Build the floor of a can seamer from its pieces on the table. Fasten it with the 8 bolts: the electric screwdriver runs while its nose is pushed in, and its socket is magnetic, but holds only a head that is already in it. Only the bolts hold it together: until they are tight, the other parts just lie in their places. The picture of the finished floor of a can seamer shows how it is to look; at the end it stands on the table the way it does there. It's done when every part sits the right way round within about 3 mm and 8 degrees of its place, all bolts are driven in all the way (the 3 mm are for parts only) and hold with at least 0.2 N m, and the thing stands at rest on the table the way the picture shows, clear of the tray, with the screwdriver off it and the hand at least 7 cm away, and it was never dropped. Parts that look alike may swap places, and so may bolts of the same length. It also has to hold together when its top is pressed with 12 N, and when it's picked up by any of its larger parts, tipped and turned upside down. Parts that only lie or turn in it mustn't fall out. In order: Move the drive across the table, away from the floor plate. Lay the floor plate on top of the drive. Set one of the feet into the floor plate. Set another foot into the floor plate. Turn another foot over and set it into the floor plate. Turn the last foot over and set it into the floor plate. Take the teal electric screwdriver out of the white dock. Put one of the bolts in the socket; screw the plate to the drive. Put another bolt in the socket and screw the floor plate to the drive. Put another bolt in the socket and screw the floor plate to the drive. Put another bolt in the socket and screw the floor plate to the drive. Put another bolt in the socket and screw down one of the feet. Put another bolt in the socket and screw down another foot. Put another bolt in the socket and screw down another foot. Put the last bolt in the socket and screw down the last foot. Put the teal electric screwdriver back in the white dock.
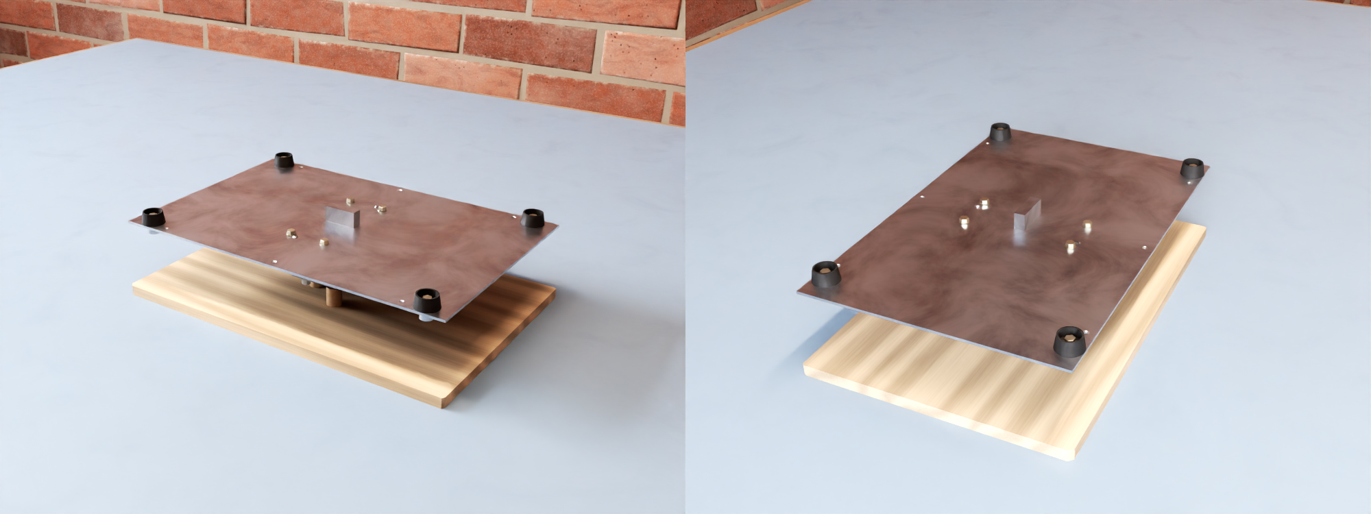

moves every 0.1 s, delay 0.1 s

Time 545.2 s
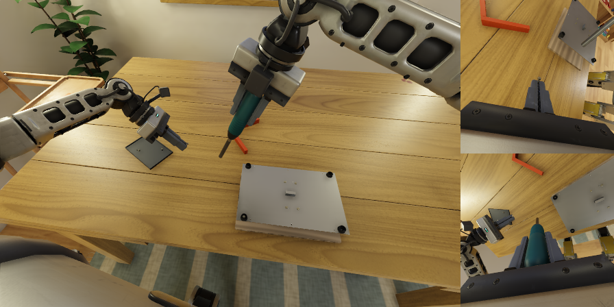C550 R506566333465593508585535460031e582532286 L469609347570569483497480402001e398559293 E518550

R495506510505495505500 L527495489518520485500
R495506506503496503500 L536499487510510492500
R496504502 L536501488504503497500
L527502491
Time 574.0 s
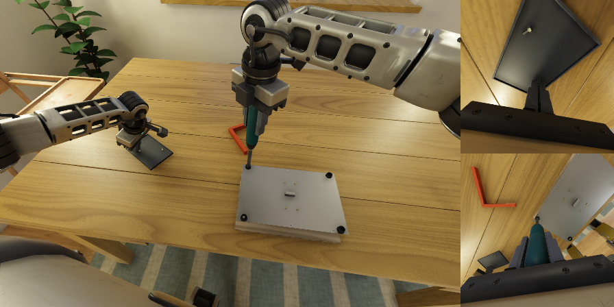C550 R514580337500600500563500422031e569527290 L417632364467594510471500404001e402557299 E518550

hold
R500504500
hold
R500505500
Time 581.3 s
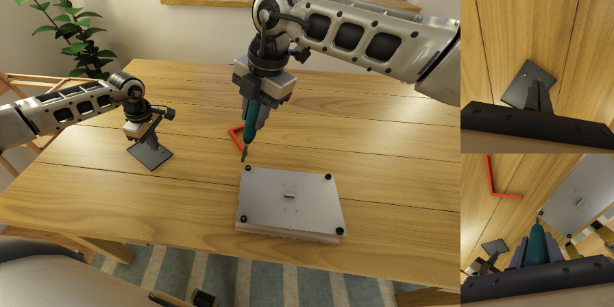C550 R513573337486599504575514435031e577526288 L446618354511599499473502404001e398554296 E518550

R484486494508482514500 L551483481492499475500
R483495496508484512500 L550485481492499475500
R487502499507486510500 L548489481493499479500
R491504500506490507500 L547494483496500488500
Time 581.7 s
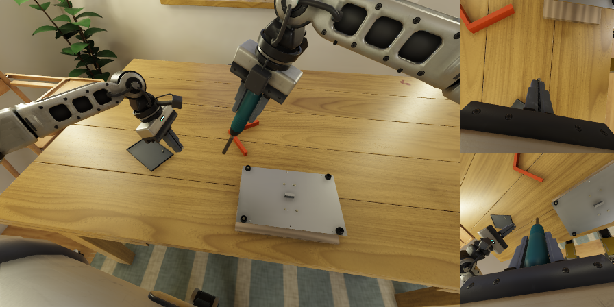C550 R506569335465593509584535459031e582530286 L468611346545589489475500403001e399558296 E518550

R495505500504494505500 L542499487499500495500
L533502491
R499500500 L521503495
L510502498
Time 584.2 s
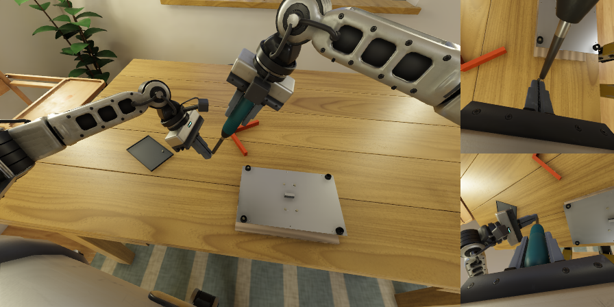C550 R504573337459591510590542486031e582534286 L486611341551585487475500403001e405562298 E518550

R500501501514468497500
R499502500510478498500
R498502500505489499500
R499500499502496499500
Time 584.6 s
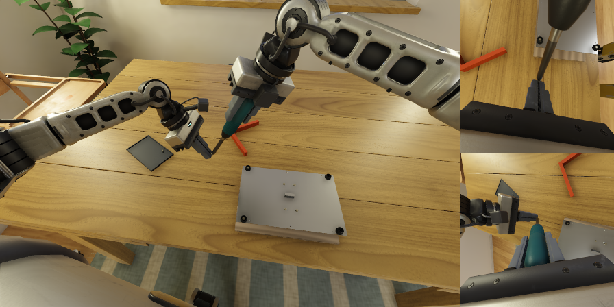C550 R503573337459591510588537529031e582534286 L486611341551585487475500403001e405562298 E518550

R500499500500499500500
hold
hold
hold
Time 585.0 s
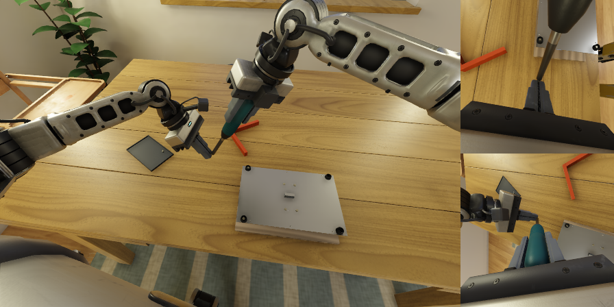C550 R503574337459591510588536532031e581535286 L486611341551585487475500403001e405562298 E518550

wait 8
R499499500
R499500500
R499500500
R499501500499502500500
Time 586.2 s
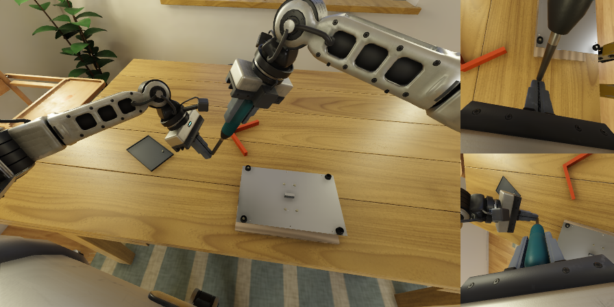C550 R503574337459591510588536532031e581535286 L486611341551585487475500403001e405562298 E518550

R501501501496508501500
R502501499494514502500
R501500498493517502500
R499499497493517501500
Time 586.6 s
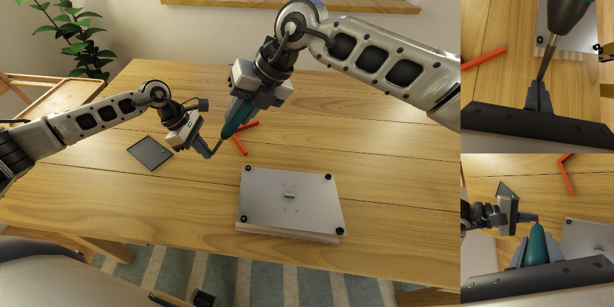C550 R503574337458590511591540513031e582535286 L486611341551585487475500403001e405562298 E518550

R497498499492517501500
R498499500492516502500
R500499501492516503500
R501499501492517503500
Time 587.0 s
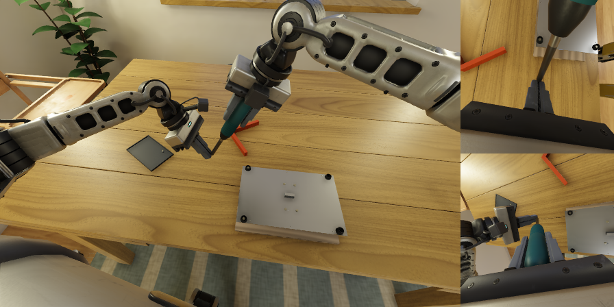C550 R503574337460591511590542485031e581534286 L485611341551585487475500403000e405562299 E518550

R503500502491516503500
R502500499493516502500
R501500498493517502500
R500499499491520502500
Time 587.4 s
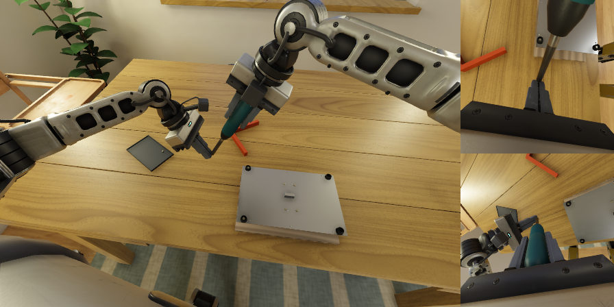C550 R503574337459590511581542459031e582535286 L486611341551585487475500403001e405562299 E518550

R499499500486529503500
R499499500483537504500
R500499499481541505500
R500499499481542505500
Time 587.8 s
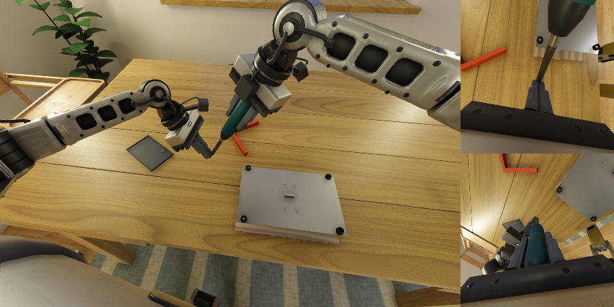C550 R503574337459591510546530416031e582534286 L486611341551585487475500403000e405562298 E518550

R501500499481542506500
R499499499481542505500
R499500499487527503500
R500500501497504501500
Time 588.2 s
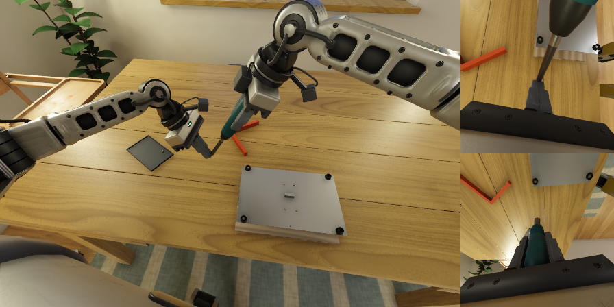C550 R503574336460591510493508401031e581534286 L485611341551585487475500403001e405562299 E518550

R500499500503493500500
R501498499
hold
hold
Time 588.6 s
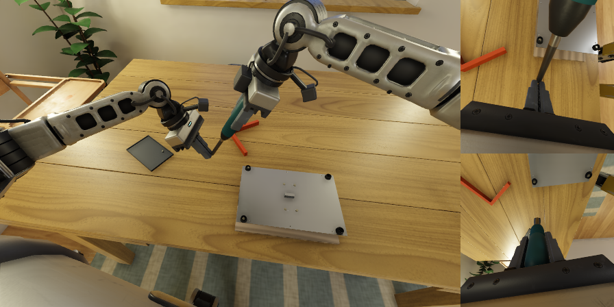C550 R503574336459591511498511401031e582534286 L486611341551585487475500403001e405562298 E518550

hold
hold
hold
R500498499
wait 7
R500499500
R499499500 L500501500500500500514
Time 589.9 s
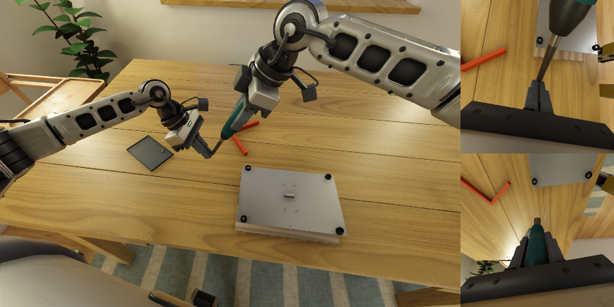C550 R503574336459591511498511401031e582534286 L486611341552585487475500403001e404562298 E518550

L500501500500500500510
hold
hold
hold
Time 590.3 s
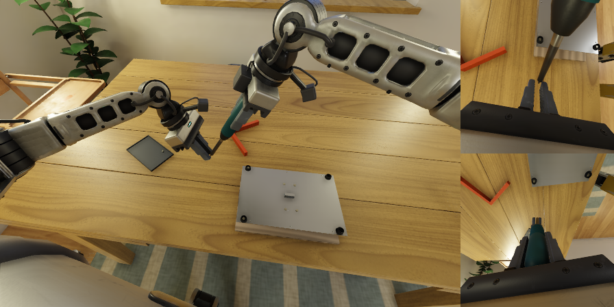C550 R503574336459591510499511401031e582534286 L485611341551585487475500403011e405562298 E518550

R500500500
hold
R501497499
R503493499
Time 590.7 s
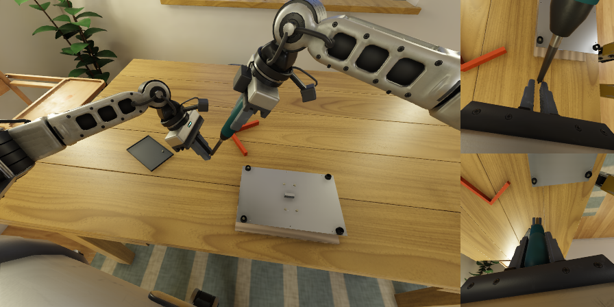C550 R503574336459591510499511401031e582534286 L486611341552585487475500403011e405562298 E518550

R504490499
R504489499
R503492499
R502496499
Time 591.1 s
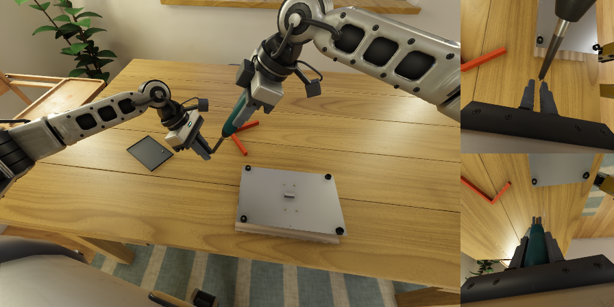C550 R504571336459591510499511401031e583532286 L486611341552585487475500403011e405562298 E518550

hold
hold
hold
hold
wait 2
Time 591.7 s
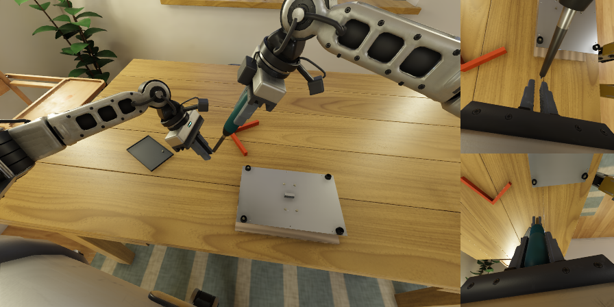C550 R505570336459591510499511401031e583532286 L486611341552585487475500403011e405562298 E518550

hold
hold
hold
hold
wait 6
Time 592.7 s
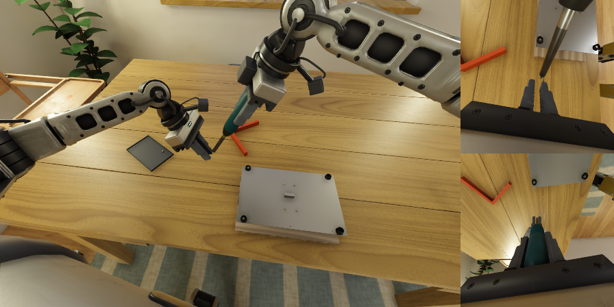C550 R505570336459591510499511401031e583532286 L486611341552585487475500403011e405562298 E518550

hold
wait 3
R501499500 L499500500
R508499499501498499500 L493499502
R518499498501496497500 L485498504
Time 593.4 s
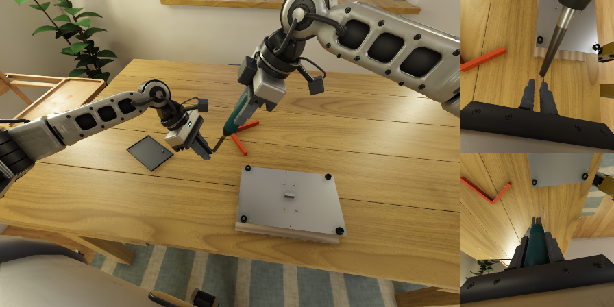C550 R506570336460591510500511401031e584532285 L484611341552585487475500403011e404562298 E518550

R530498497502493494500 L474499510503502503500
R540498498502490492500 L465502517508505508503
R547499497502488492500 L460507523513509513500
R547500494502488491500 L457512526516512517495
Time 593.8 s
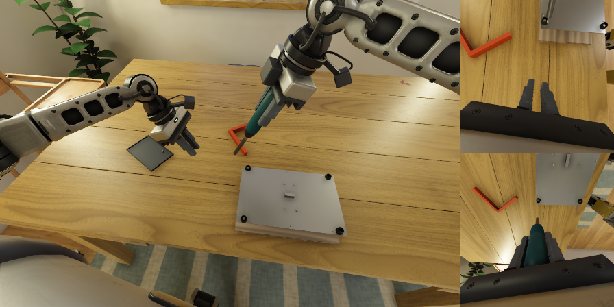C550 R522570335468594508515513402031e592530282 L470612348541591493468508406014e400558297 E518550

R549499495501488491500 L457515528516513520500
R550498496501488491500 L457515529516514522500
R550498496501488491500 L457514528514515523500
R548498495501487491500 L456512526513515523500
